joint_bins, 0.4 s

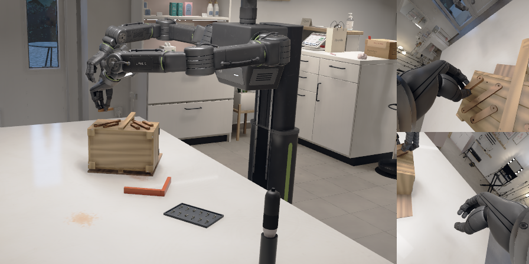R joints 110 80 -112 107 80 -51 21, 520 -377 273, 0 0 -100, 98 18 0, 17, tips 12 25 105, 20 53 105, 5 54 105, -8 34 56, -17 33 50. L joints 86 9 -93 67 94 -48 -11, 585 -99 219, 0 0 -100, -40 92 0, 8, tips 13 -27 104, 20 -47 106, 5 -48 105, -8 -36 47, -18 -35 43. Torso joints 749. Base. Camera 1159 1632 622, -47 -84 -26, -88 48 4

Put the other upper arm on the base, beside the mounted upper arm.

128 128 128 128 128 128 127 52 128 128 128 128 128 128 128 128 128 128 128 128 128 128 128 128 127 128 127 128 128 128 0 128 128 128 128 128 128 128 128 128 128 128 128 128 128 128 128 128 128 128
